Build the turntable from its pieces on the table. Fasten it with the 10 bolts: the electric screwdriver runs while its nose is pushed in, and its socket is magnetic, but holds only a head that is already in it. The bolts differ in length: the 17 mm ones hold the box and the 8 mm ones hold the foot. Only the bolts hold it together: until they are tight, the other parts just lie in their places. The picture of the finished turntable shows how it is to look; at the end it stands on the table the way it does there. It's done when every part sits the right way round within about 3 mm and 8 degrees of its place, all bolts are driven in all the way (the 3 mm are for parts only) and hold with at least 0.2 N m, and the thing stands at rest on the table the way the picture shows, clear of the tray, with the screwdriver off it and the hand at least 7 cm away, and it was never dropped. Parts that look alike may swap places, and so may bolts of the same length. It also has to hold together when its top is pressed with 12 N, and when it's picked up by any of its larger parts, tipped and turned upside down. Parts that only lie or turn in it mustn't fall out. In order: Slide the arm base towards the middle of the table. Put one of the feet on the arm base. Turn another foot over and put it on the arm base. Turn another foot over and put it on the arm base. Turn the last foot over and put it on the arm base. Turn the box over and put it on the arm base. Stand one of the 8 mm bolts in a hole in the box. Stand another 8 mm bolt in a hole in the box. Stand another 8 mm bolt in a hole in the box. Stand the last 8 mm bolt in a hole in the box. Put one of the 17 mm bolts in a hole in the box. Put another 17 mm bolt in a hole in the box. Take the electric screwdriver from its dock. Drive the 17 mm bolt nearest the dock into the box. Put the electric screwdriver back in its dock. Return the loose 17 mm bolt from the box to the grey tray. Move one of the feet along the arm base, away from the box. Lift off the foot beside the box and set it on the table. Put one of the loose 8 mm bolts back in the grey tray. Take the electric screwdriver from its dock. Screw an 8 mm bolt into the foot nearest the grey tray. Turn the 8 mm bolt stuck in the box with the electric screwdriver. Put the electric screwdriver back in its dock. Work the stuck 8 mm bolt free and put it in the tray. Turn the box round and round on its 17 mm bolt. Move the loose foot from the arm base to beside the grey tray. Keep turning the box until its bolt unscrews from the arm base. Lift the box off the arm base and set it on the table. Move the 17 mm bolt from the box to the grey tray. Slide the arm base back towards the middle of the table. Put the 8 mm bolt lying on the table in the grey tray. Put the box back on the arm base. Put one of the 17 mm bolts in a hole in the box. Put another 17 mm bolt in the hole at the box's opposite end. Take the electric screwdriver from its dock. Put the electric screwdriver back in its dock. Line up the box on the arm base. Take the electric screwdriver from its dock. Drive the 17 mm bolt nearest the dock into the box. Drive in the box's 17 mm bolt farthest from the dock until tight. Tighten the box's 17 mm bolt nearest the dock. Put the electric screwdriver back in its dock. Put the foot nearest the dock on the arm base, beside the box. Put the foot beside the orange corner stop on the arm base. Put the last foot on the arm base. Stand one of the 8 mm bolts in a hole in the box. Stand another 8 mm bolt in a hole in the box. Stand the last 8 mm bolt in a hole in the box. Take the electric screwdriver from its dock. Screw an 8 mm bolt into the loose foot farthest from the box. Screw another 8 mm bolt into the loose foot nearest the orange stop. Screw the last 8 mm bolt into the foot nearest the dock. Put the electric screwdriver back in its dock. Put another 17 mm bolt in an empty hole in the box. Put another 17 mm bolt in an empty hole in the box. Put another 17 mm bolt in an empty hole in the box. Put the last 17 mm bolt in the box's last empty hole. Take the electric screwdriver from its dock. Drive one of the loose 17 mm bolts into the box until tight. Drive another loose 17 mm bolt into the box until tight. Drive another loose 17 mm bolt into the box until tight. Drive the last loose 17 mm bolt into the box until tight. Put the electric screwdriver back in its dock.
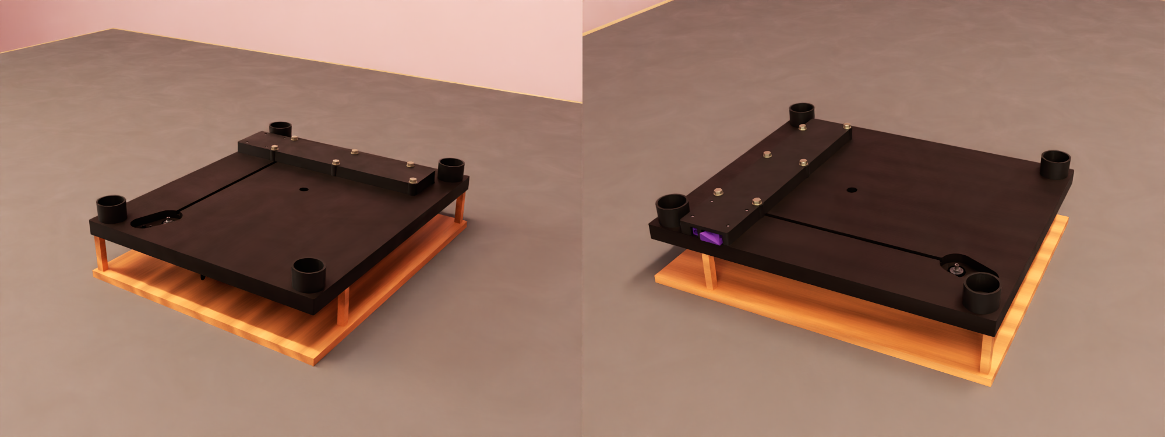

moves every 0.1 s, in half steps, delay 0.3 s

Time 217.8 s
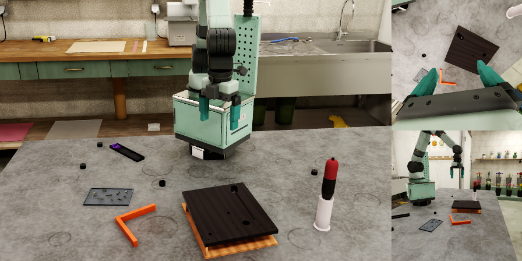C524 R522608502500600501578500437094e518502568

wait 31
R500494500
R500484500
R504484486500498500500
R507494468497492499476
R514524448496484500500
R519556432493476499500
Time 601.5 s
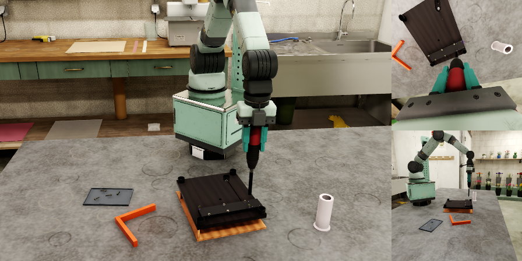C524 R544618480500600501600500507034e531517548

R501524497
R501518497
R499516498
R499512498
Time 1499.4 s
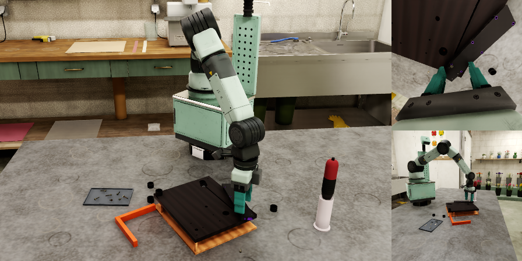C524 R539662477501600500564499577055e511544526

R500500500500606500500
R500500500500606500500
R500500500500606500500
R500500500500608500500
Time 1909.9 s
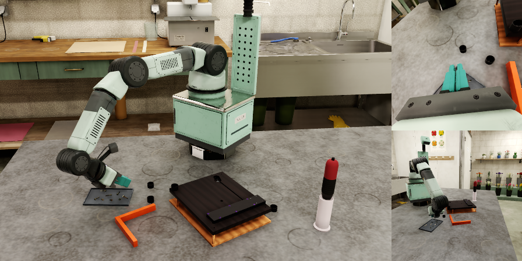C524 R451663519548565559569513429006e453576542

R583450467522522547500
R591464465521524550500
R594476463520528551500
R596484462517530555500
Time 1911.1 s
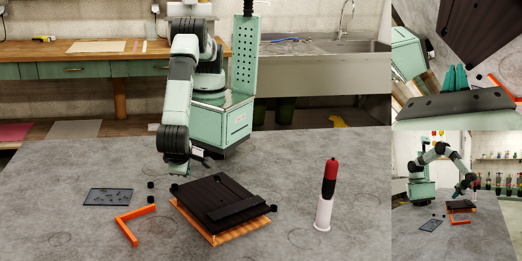C524 R503647499506577564471563428006e507549524

R598504463486536549500
R598506463484536546500
R600510462484534541500
R594516463486530536500
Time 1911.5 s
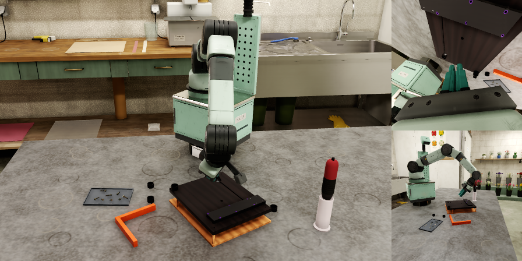C524 R525647491490581558430536438006e526551523

R587528467485526531500
R574538472486522524500
R547542481490514515500
R528540489495508507500
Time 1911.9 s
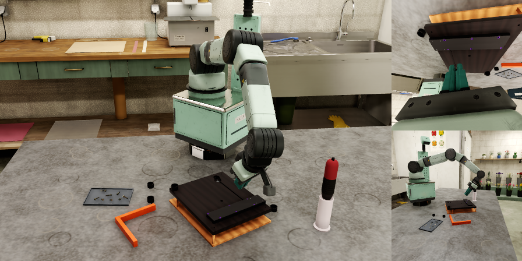C524 R542650484482583553414513450006e542561523

R511524496497504504500
R503508498
hold
hold
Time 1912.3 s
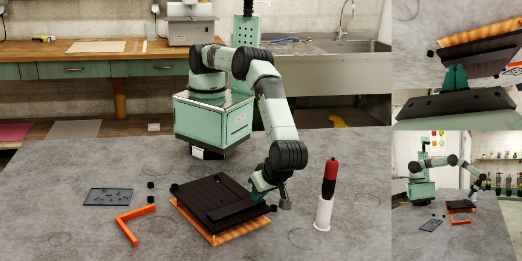C524 R550658481479584550410504456006e547571523

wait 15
R500502500
R500510500499502498500
R499516503499504498500
R499518503499504498500
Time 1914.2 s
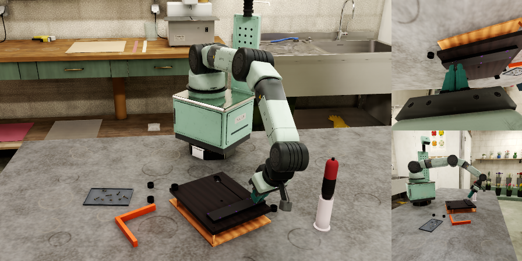C524 R549658481479584550410503456006e547571523

R500516500
R502512499
R502508499
hold
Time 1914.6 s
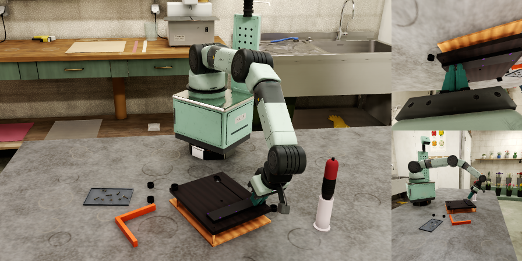C524 R549661482481584550409504458006e546572522

hold
hold
hold
hold
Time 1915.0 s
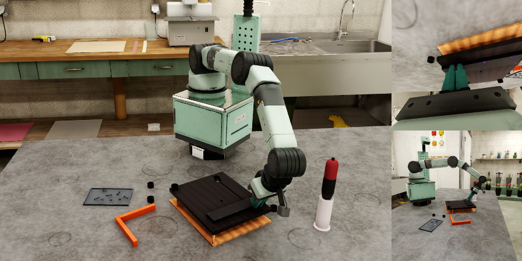C524 R550662481481584550409504458006e546573522

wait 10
R500498500
R500498500502500499500
R500500500503502498500
R500502500503504498500
R500502500
R500504500
R500506500
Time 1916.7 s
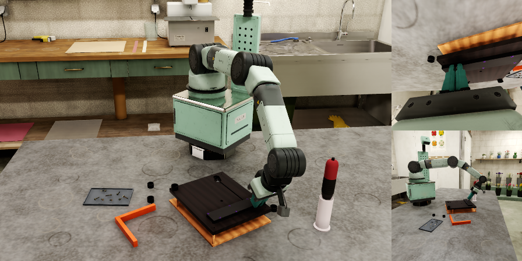C524 R550662481482584552409506460006e546574522

hold
hold
hold
hold
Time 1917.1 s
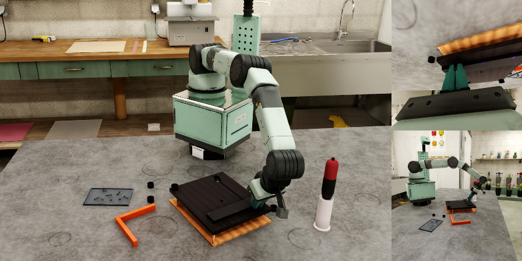C524 R550663481483584552409506460006e545575522

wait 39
R500502500
R500506500
R500506500
R500506500
R500504500
R500504500
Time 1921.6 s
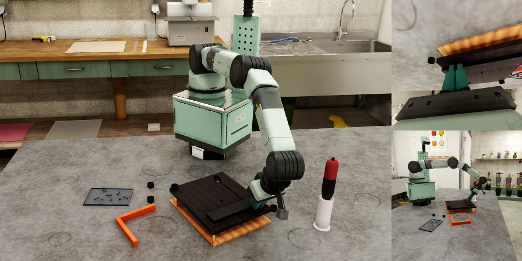C524 R550664481483584552409506460006e545576522

R500502500
R500502500500500500514
R500500500500500500505
hold
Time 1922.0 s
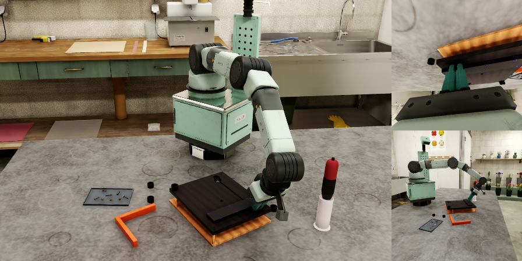C524 R550665481483584552409506460006e545576521

hold
hold
hold
hold
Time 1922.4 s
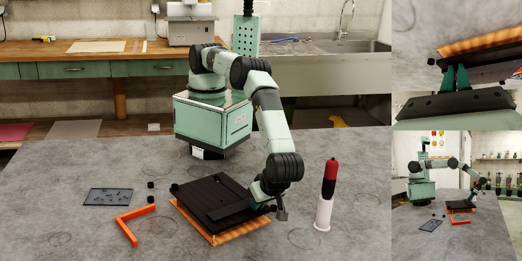C524 R550665481483584552409506460011e545577521

R500498500
R500494500
R500486500
R500480500
R500478500
R500476500
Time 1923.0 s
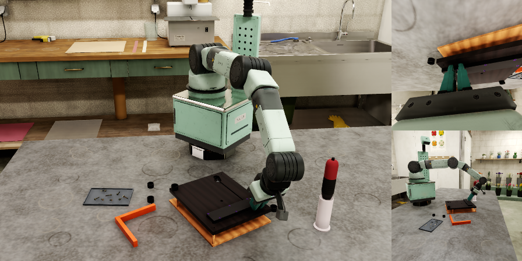C524 R550663481483584552409506460011e545575522

R494466501495502498500
R483456503488506495521
R464452506481512490500
R446454510475518489500
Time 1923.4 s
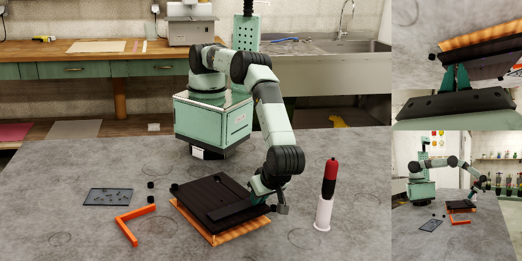C524 R549658482483584551408506460011e545570522

R431464516467524486500e464378538
R421472519463528484500
R413480524461532483500
R405484523460536481500
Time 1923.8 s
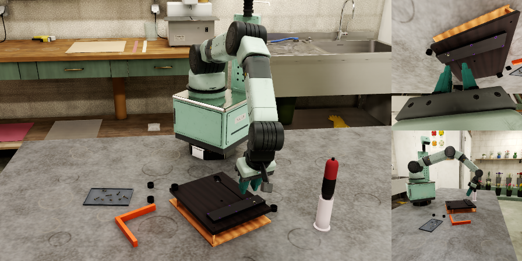C524 R537648484498594533404507473032e539546528

R402488525457540481500
R405492526460542481500
R405494526465544483500
R408496524469542485500
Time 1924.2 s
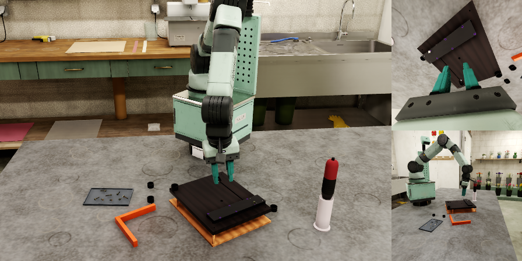C524 R521646488514599507401515492032e523526537

R410498523473542488500
R416498522476540490500
R416498522481540495500
R420498522485538497500
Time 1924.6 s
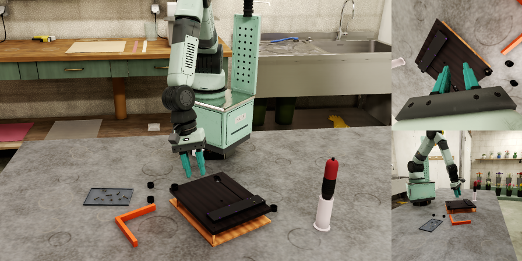C524 R502645493522595478405526518032e498519547

R423500523487538501500
R421500524490538503500
R417500524492540507500
R406502525491546512500
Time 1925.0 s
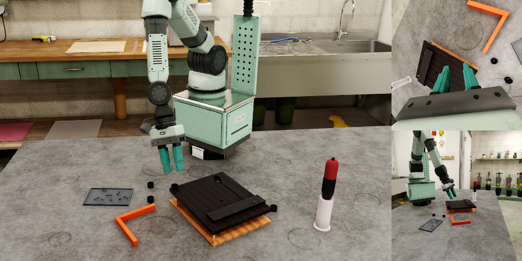C524 R483645498514590460415532542032e470520561

R397504528493552520500
R391510531495558528500
R396518531498556533500
R396528531498556538500
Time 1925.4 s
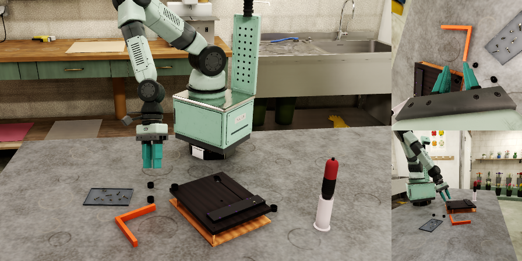C524 R466645503494589454428528564032e449529577

R400538531501554543500
R416556526501550547500
R432574522501546547500
R451580519501538543500
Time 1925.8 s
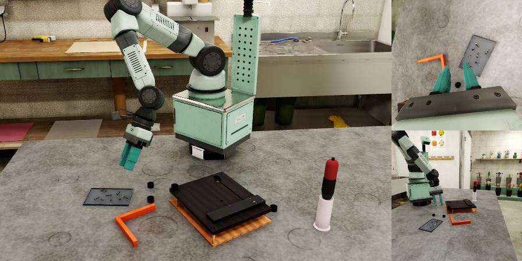C524 R445650510456582464453513587032e444538574

R463578516501530538500
R477566508502520529500
R489550504502512520500
R496526500
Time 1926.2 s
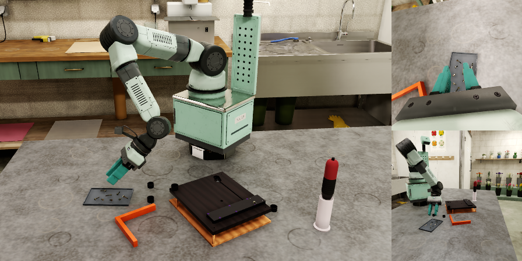C524 R433667514424562483479502598032e443561557

hold
hold
hold
hold
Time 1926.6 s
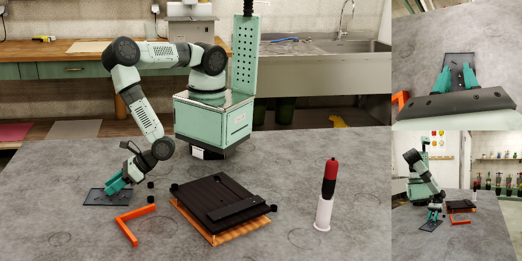C524 R432672514420558486482500598032e445570551

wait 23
R498504501500500500482
R499514503500504500500
R500520504500506500500
R501520502
R500514500
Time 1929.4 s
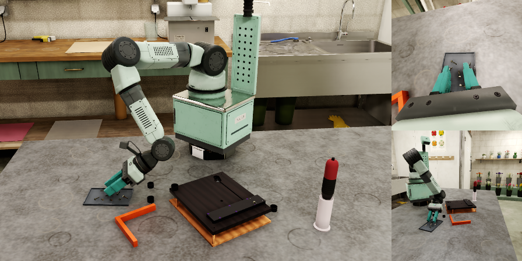C524 R432674515419558487484500599014e445571551

R500510500
R500508500
hold
R501506502501500497486
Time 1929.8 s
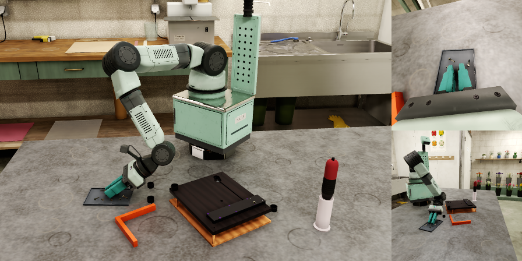C524 R432676515419558488485500599014e445574550

hold
hold
hold
hold
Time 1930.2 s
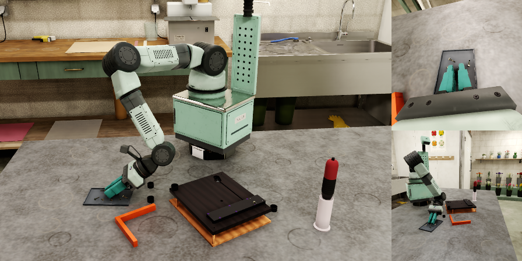C524 R432676515419558488485500599007e445574550

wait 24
R503500501
R503490501
R510474494509492500500
R524460486519480501500
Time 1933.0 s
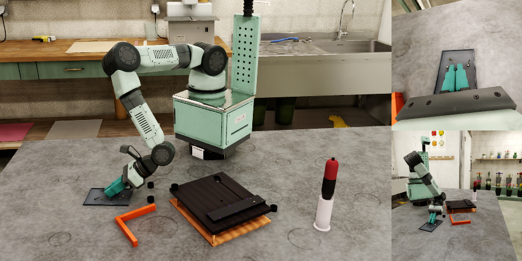C524 R432676515419558488485500599006e445574550

R542462476531464498500
R557472470543450499500
R560484468551442501500e538458474
R558490469552440503500
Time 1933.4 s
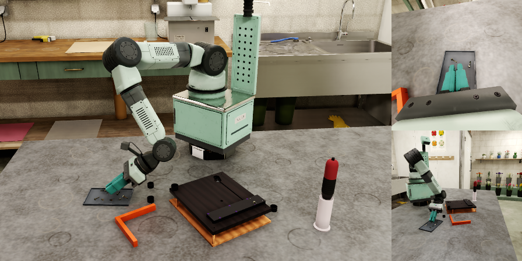C524 R435671513421559485476491597006e448566549

R552490471548440503500
R552490471546438504500
R549490473545436507500
R546492476543438508500
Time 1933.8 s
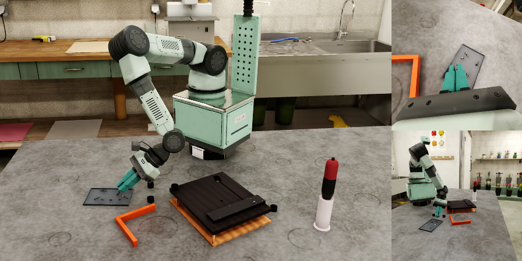C524 R447667507428565476441461571006e456557543

R546492479542436509500
R544492480543434510500
R542494481539434512500
R543494478537432513500
